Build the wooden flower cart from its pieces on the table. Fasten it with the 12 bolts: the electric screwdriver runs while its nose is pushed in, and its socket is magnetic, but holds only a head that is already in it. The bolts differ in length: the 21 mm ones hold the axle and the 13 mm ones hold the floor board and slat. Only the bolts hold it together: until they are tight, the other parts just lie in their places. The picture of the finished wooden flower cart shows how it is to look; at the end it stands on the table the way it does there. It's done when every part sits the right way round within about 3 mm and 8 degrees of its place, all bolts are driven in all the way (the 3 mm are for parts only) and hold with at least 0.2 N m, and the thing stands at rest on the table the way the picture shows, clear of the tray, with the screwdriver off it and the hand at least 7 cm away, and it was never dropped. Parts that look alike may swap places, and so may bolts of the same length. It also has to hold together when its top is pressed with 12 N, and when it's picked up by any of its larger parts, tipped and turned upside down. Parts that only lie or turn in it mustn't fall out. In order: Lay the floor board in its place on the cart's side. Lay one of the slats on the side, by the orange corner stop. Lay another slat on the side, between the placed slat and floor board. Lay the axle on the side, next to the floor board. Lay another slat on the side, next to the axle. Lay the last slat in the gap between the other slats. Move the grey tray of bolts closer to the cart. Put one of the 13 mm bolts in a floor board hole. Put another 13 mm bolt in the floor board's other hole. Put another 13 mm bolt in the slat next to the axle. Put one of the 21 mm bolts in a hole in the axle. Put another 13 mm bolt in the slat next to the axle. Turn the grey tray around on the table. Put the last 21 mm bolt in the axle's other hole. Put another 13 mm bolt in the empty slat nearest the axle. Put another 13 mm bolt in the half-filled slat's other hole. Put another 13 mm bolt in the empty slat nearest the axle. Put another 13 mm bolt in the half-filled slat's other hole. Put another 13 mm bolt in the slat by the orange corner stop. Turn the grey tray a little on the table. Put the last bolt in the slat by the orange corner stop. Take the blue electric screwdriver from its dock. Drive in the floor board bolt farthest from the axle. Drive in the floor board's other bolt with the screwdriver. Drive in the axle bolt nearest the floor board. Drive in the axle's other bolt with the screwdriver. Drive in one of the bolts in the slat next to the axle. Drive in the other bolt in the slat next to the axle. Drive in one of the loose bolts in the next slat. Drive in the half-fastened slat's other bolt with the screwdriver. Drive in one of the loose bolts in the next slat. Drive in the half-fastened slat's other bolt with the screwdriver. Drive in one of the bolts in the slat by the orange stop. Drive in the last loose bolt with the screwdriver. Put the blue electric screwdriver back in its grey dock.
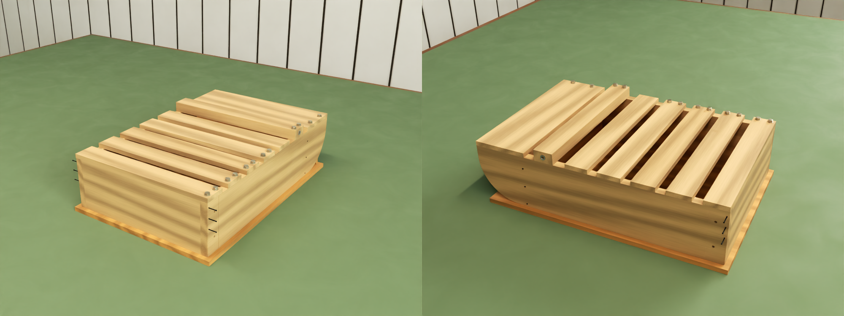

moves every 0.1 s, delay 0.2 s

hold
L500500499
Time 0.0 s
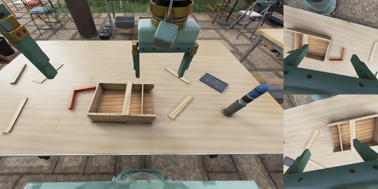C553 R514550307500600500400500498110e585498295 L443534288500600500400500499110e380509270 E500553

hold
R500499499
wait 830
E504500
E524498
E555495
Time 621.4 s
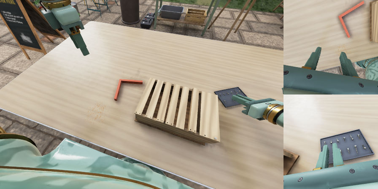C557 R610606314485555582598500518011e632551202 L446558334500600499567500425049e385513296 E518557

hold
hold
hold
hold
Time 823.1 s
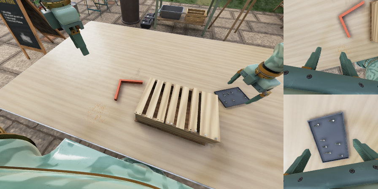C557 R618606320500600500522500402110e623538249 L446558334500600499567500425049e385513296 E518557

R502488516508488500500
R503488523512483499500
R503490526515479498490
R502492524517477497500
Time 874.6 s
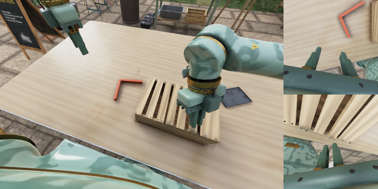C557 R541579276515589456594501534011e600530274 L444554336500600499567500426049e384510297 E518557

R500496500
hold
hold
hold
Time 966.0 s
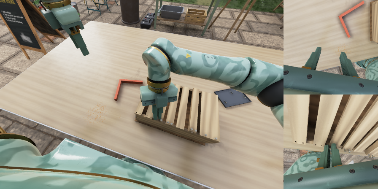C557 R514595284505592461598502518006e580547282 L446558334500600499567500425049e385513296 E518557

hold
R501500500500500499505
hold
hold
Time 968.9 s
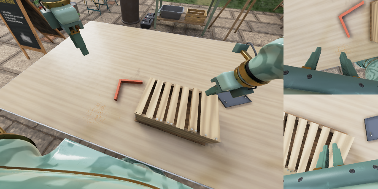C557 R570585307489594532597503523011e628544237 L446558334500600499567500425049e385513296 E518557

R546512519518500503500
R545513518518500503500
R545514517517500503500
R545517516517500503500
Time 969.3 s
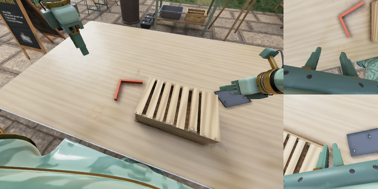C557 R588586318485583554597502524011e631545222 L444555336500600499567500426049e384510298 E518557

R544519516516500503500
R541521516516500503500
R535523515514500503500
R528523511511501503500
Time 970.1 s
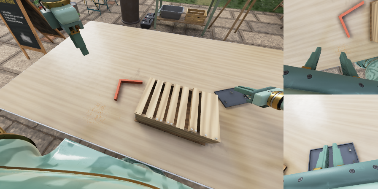C557 R618602329479556581597500525011e630554214 L444554336500600499567500426049e384510298 E518557

R500502500
hold
hold
hold
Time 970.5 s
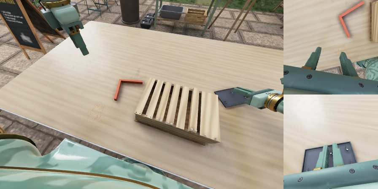C557 R619605329479555581597500525011e630554215 L444554336500600499567500426049e384510298 E518557

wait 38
R499501500
R498504500
R497507500500499500500
R497508499
R497508499
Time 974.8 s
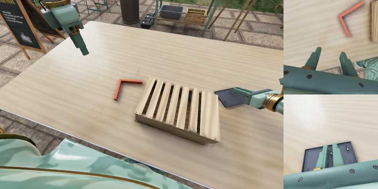C557 R620609327480555581597500525011e631559213 L446558334500600499567500425049e385513296 E518557

R499506500
R500504500
R500502500
hold
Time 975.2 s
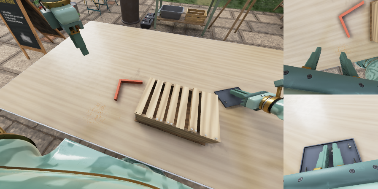C557 R619612327479555581597500525011e630560213 L446558334500600499567500425049e385513296 E518557

R500500499
R500500499500500500496
hold
R500499500500500500497
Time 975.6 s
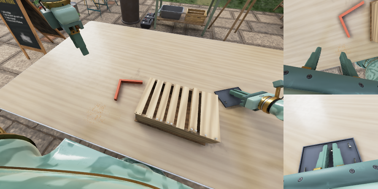C557 R617610329479555581597500526011e629557216 L444554336500600499567500426049e384510298 E518557

hold
hold
R500499500501499500504
hold
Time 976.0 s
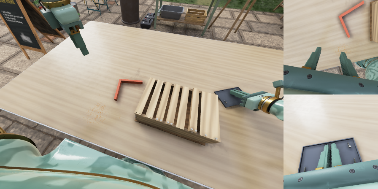C557 R617610329479555581597500526006e629557216 L444554336500600499567500426049e384510298 E518557

R499500499500500500500
hold
hold
hold
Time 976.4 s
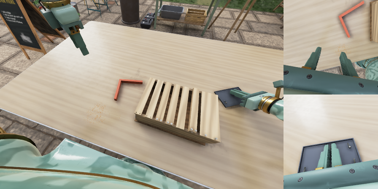C557 R617610329478554581597500526006e629557216 L444554336500600499567500426049e384510298 E518557

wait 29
R500499500
R501496500
R500492499
R496487498499500499500
R491483496497500499500
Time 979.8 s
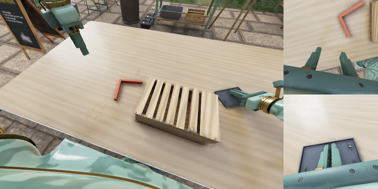C557 R618609329478554581597500526006e629556215 L444555336500600499567500426049e384510298 E518557

R482478493493500499500
R473476490490500499500
R465475488487500498500
R461477486486500498500
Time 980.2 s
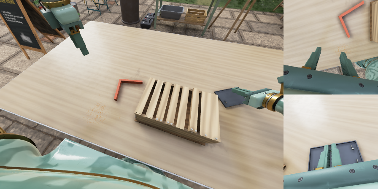C557 R612601327479560577597500526006e631551214 L444554336500600499567500426049e384510298 E518557

R457479485485500498500
R455480484484500497500
R454483484483500497500e497491531
R454485485483500497500
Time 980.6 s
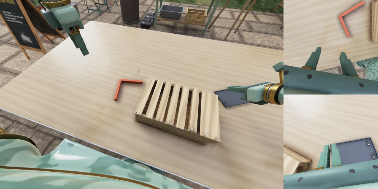C557 R597595319483575564597502524006e632550217 L446558334500600499567500425049e385513296 E518557

R453486484483499497500
R452486483482499497500
R453487482482500497500
R453489480482500497500
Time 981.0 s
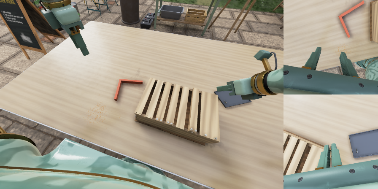C557 R578589312487589544597503523006e629546234 L446558334500600499567500425049e385513296 E518557

R450490479482500497500
R448491480481500497500
R448494482481500497500
R449497483482500497500
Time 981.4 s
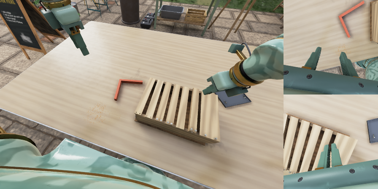C557 R557584304492598520598504521006e619541255 L446558334500600499567500425049e385513296 E518557

R452499483483500496500
R453500482483500496500
R452504480482500497500
R452506480483500497500
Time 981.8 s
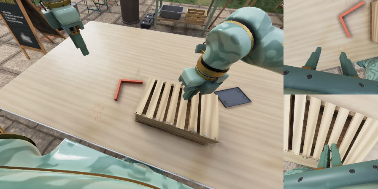C557 R536583297498600494598503519006e601538273 L446558334500600499567500425049e385513296 E518557

R456508481485500497500
R461509482486501497500
R470510486489501498500
R479512491492500498500
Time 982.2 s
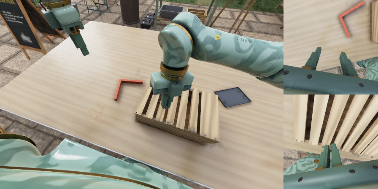C557 R517586289503595470598503518006e581541283 L446558334500600499567500425049e385513296 E518557

R488513496
R495511499499500500500
R498508500
R499504500
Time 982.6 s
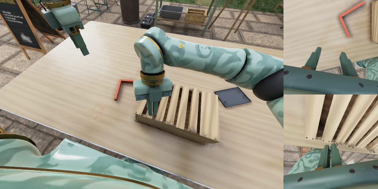C557 R509591286505592460598502518006e574545284 L446558334500600499567500425049e385513296 E518557

R500502500
hold
hold
hold
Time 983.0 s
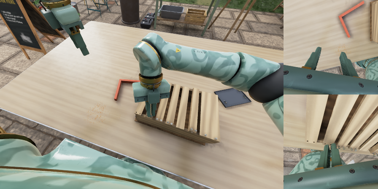C557 R508593286505592460598502518006e574546284 L446558334500600499567500425049e385513296 E518557

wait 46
R499500500
R499501501
R499502501
R500502500
hold
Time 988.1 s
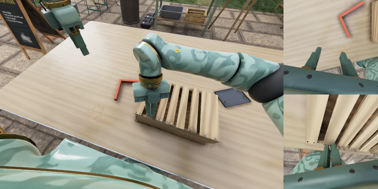C557 R508594287505592460598502518006e574546284 L446558334500600499567500425049e385513296 E518557

R500501499
hold
R499500498
hold
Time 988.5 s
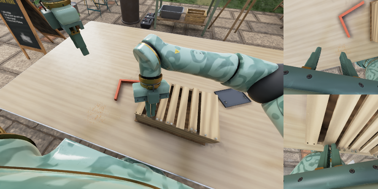C557 R508594287505592460598502518006e574546284 L446558334500600499567500425049e385513296 E518557

R501500499
hold
R500499500
R499499501
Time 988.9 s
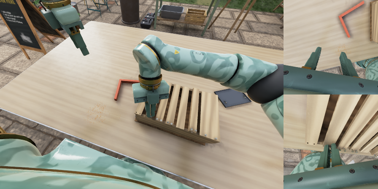C557 R508595286505592460598502518006e574546284 L446558334500600499567500425049e385513296 E518557

R499500501
hold
R500501499
R500500498
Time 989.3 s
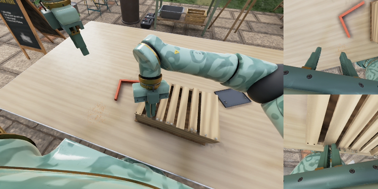C557 R508595287505592460598502518006e573546284 L446558334500600499567500425049e385513296 E518557

hold
hold
hold
hold
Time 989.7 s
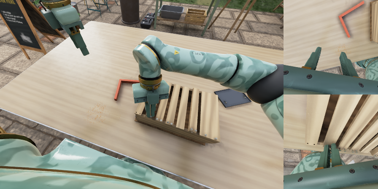C557 R508595286505592460598502518006e574546284 L446558334500600499567500425049e385513296 E518557

hold
hold
hold
hold
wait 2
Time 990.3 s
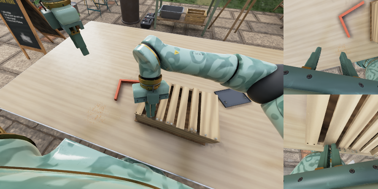C557 R508595286505592460598502518006e574546284 L446558334500600499567500425049e385513296 E518557

hold
hold
hold
hold
hold
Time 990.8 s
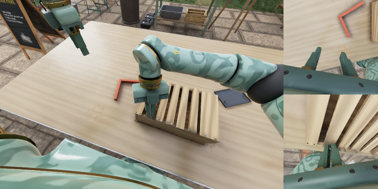C557 R508595286505592460598502518006e574546284 L446558334500600499567500425049e385513296 E518557

hold
hold
hold
hold
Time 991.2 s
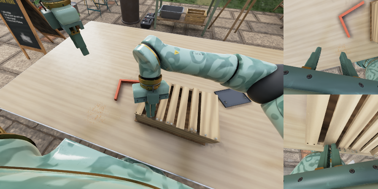C557 R508595286505592460598502518006e574546284 L446558334500600499567500425049e385513296 E518557

hold
hold
hold
hold
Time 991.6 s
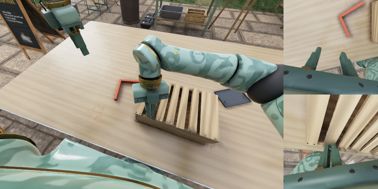C557 R508595286505592460598502518006e574546284 L446558334500600499567500425049e385513296 E518557

hold
hold
R500500499500500500515
R500500499500500500505
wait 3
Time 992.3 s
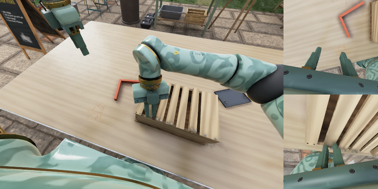C557 R508595286505592460598502518011e574546284 L446558334500600499567500425049e385513296 E518557

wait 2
R500498500
R500496500
R500493500
R500490501
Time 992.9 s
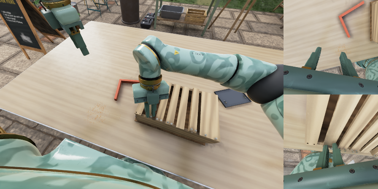C557 R508594286505592460598502518011e574546284 L446558334500600499567500425049e385513296 E518557

R500490501
R500492500
R500491499
R500488500
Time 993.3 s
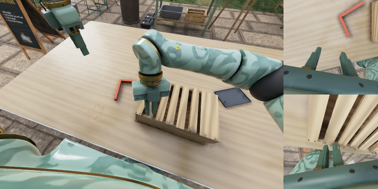C557 R508591287505592460598502518011e573543285 L446558334500600499567500425049e385513296 E518557

R500486500
R500486499
R500488498
R500491499
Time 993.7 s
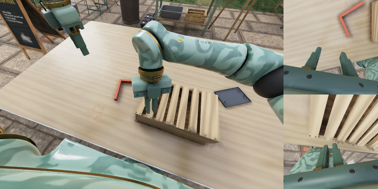C557 R508586287505592460598502517011e573540285 L446558334500600499567500425049e385513296 E518557

R500495500
hold
hold
hold
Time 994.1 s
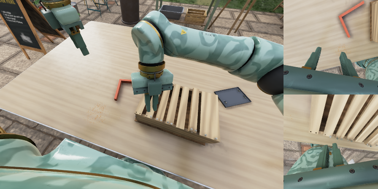C557 R508583287505592460598502518011e573538285 L446558334500600499567500425049e385513296 E518557

hold
hold
hold
hold
hold
hold
hold
R500499499
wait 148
R501496500
R503492500501500500500
R510487502504500501500
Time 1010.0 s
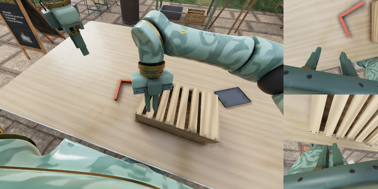C557 R508582287505592460598502518011e574538285 L446558334500600499567500425049e385513296 E518557

R518482504507500502500e520491495
R527478507511500502500
R535476509514500503500
R542479511517500503500
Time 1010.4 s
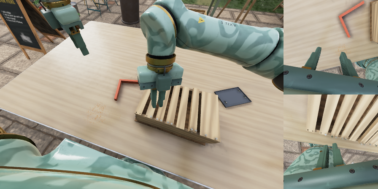C557 R515575289503595470598503518011e582533283 L446558334500600499567500425049e385513296 E518557

R546484512518500503500
R548490512519500503500
R548495511519500504500
R549498512519500504500
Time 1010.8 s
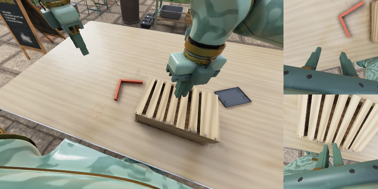C557 R534568294498600496598503518011e602528271 L446558334500600499567499425049e385513296 E518557

R549501514520500503500
R547507514520500503500
R546512513519500503500
R545516512518500503500
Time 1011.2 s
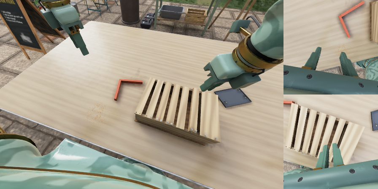C557 R554566302492596525598503520011e620530254 L444554336500600499567499426049e384510298 E518557

R544518512518500502500
R542521511518500502500
R541523509518500503500
R540525508517500503500
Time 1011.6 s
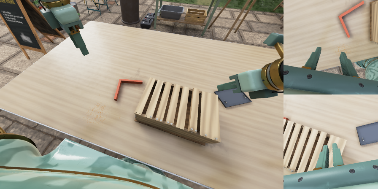C557 R573573308488586550598502521011e630540230 L444554336500600499567499426049e384510298 E518557

R539527508516500503500
R537529509515500503500
R535531510515500503500
R532533509514501502500
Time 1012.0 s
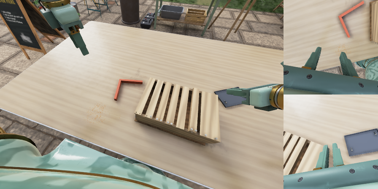C557 R591588309484571568598501522011e633546207 L446557334500600499567500425049e385513296 E518557

R528534507512501502500
R522532506509500502500
R516529504507500502500
R509520503504501501500
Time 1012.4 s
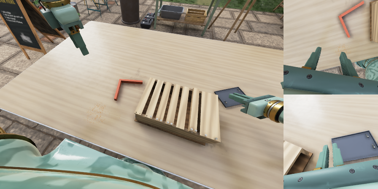C557 R602599315482558580598500522011e632546204 L444554336500600499567500426049e384510298 E518557

R504511501502501500500
hold
hold
R500500500
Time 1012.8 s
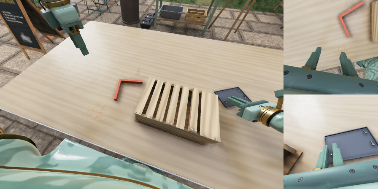C557 R604605315482554582598499522011e631549204 L444554336500600499567500426049e384510298 E518557

hold
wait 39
R499502499500498500500
R498504499500496500500
R497506499500495501500
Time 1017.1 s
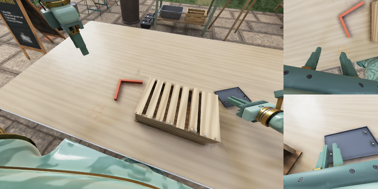C557 R604605315482555582598499522011e631549205 L444554336500600499567500426049e384510298 E518557

R497508498500495501500
R499506498500496500500
R500503499
R501502500
